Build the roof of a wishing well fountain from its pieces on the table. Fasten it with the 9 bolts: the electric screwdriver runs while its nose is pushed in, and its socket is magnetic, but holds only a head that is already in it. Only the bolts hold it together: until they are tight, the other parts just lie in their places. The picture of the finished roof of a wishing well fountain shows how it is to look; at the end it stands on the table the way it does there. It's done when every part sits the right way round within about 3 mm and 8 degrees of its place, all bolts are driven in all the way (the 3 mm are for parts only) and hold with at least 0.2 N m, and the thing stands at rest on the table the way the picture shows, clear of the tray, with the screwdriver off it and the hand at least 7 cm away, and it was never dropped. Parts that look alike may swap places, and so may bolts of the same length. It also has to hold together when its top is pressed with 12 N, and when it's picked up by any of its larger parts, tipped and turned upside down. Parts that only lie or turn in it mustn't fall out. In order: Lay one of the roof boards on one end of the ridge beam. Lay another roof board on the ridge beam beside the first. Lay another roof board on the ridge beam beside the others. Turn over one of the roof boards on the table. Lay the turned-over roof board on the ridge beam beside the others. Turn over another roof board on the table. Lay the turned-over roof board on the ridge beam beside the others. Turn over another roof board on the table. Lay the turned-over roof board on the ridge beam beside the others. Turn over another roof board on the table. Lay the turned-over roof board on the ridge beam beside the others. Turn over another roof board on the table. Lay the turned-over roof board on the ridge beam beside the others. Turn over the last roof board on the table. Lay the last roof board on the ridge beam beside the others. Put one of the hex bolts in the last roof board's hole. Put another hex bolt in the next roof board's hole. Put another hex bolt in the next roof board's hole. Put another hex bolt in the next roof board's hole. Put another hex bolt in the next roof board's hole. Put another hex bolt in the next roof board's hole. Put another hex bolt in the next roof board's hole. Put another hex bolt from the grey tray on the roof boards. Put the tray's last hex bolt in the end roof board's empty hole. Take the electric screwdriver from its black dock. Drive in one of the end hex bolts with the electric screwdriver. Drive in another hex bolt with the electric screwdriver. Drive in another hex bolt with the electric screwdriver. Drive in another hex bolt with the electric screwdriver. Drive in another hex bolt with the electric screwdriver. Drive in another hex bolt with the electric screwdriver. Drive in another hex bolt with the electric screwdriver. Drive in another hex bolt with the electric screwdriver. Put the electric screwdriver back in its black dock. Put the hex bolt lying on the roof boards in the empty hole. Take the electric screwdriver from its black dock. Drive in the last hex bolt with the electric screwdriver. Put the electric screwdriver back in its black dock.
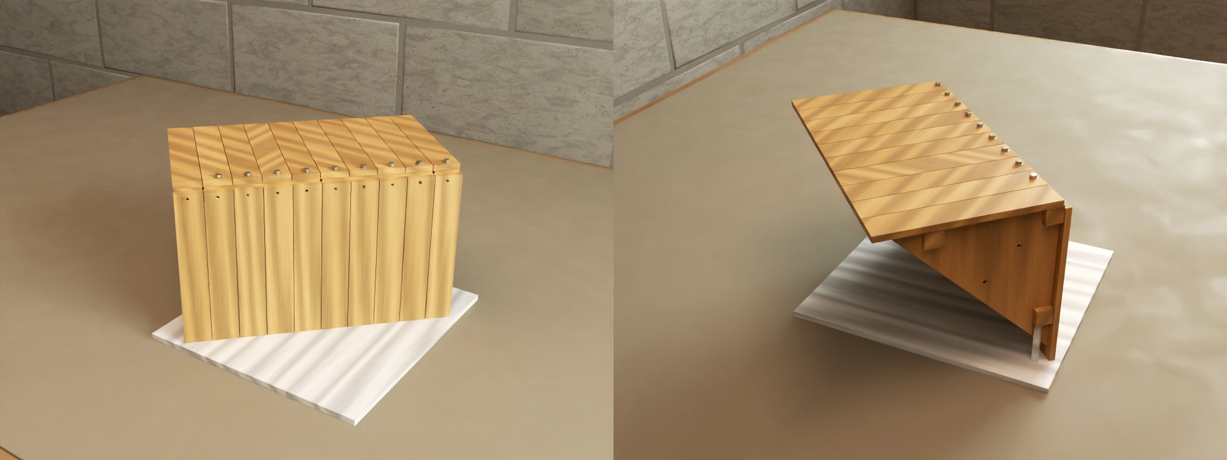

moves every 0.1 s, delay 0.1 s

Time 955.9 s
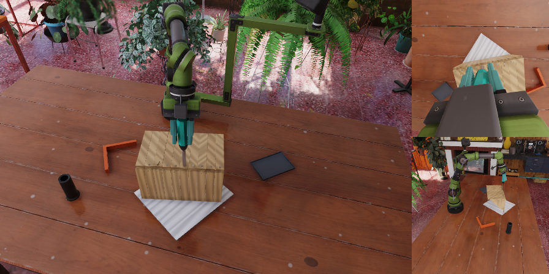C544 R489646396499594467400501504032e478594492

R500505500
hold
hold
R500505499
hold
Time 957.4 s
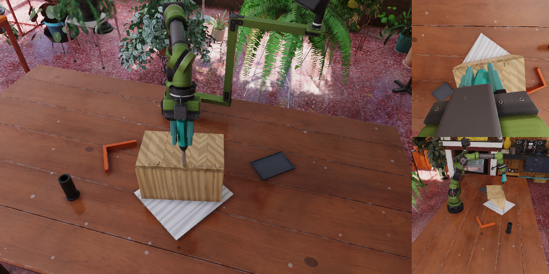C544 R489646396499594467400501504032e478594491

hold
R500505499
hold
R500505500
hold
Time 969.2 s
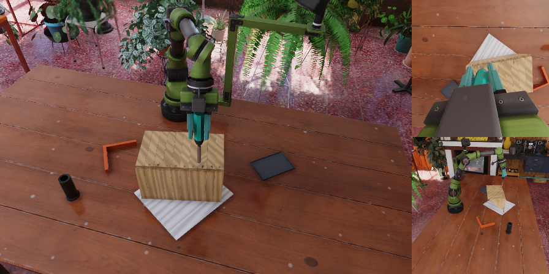C544 R502639394499594467400501504032e483597487

R504499499
hold
hold
hold
hold
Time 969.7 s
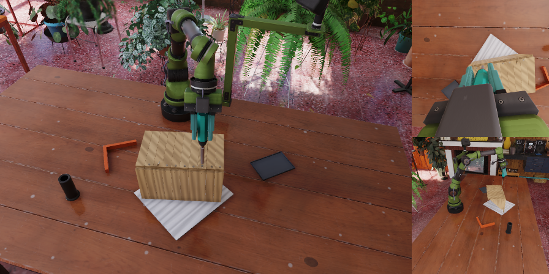C544 R503639393499594467400501504032e483597486

hold
hold
hold
hold
hold
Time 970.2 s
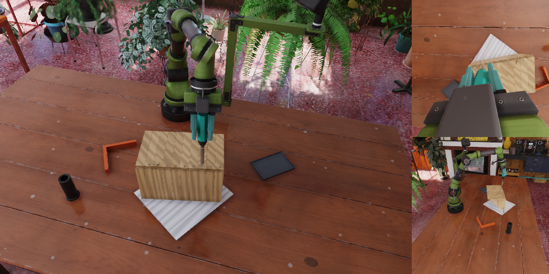C544 R503639393499594467400501504032e483597486

hold
hold
hold
hold
hold
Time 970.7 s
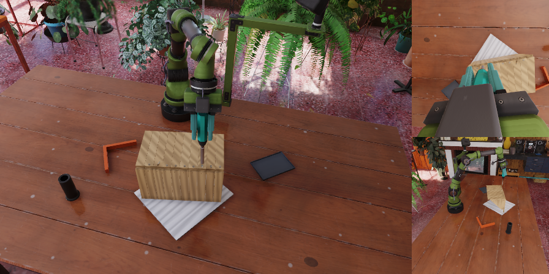C544 R503639393499594467400501504032e483597486

hold
hold
hold
hold
hold
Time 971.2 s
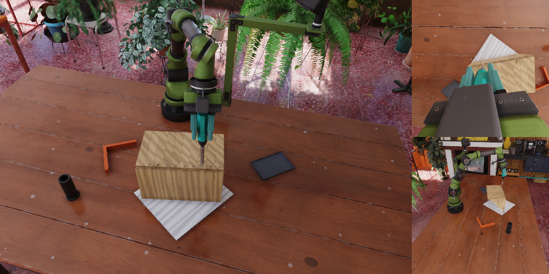C544 R503639393499594467400501504032e483597486

hold
hold
hold
hold
hold
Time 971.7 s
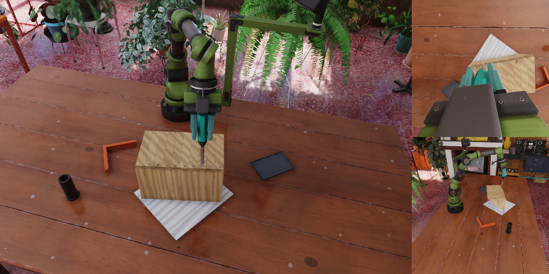C544 R503639393499594467400501504032e483597486

hold
hold
hold
hold
hold
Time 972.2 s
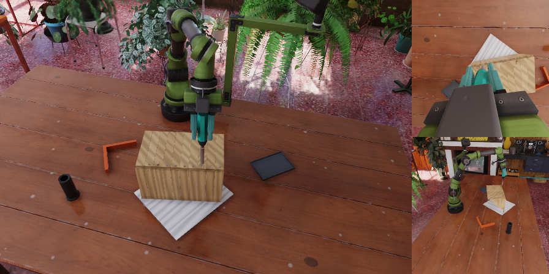C544 R503639393499594467400501504032e483597486

hold
hold
hold
hold
hold
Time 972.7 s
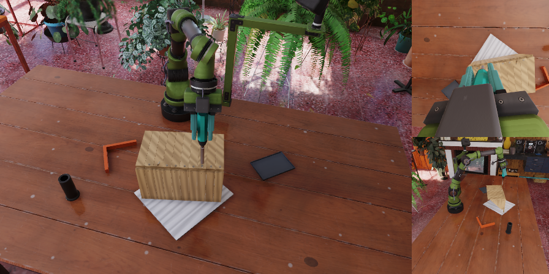C544 R503639393499594467400501504032e483597486

hold
hold
hold
hold
hold
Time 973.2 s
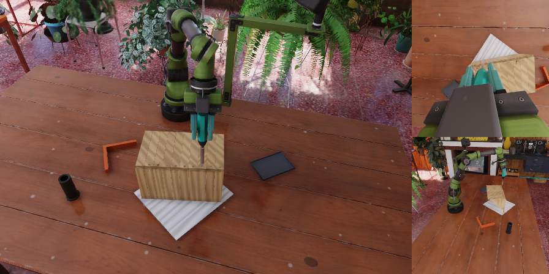C544 R503639393499594467400501504032e483597486

hold
hold
hold
hold
hold
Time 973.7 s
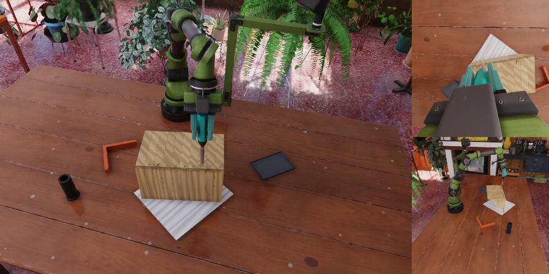C544 R503639393499594467400501504032e483597486

hold
hold
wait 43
R500502502
R500505505
R500507505
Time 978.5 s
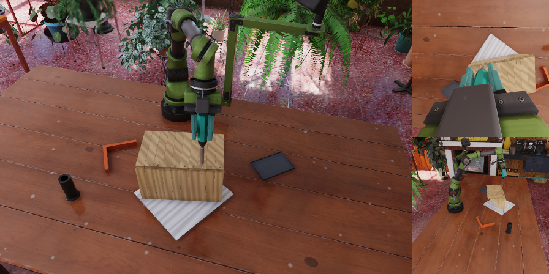C544 R503640394499594467400501504032e483596488

R499507504
R499506502
R500505501
R500504501
R500502501
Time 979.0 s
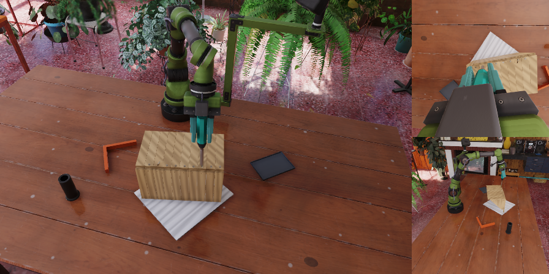C544 R502644395499594467400501504032e482596489

R500502500
R500502500
R501501500
hold
R502502500
